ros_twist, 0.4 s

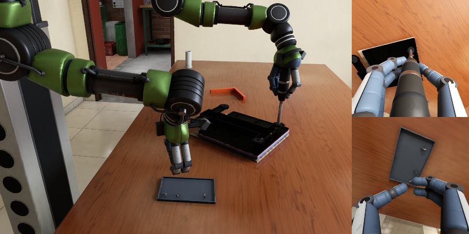R 388 -126 81, 0 -1 -100, 50 -87 1, 10, tips 0 -14 130, 12 13 131, -12 13 131. L 679 229 170, 0 -1 -100, 64 -77 1, 19, tips 0 21 145, 12 -16 146, -12 -15 145. Base. Camera 512 -728 511, -18 89 -42, 98 19 -2

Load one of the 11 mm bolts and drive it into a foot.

right_twist: {linear: {x: 0.000, y: 0.000, z: 0.000}, angular: {x: 0.00, y: 0.00, z: 0.00}}
right_gripper: {position: 0.010}
right_thumb: {thumb_x: 0.000, thumb_y: 0.000, thumb_z: 0.000}
right_index: {index_x: 0.000, index_y: 0.000, index_z: 0.000}
right_middle: {middle_x: 0.000, middle_y: 0.000, middle_z: 0.000}
left_twist: {linear: {x: 0.003, y: 0.000, z: 0.002}, angular: {x: 0.00, y: 0.00, z: 0.00}}
left_gripper: {position: 0.004}
left_thumb: {thumb_x: 0.000, thumb_y: 0.000, thumb_z: 0.000}
left_index: {index_x: 0.000, index_y: 0.000, index_z: 0.000}
left_middle: {middle_x: 0.000, middle_y: 0.000, middle_z: 0.000}
cmd_vel: {linear: {x: 0.000, y: 0.000}, angular: {z: 0.000}}
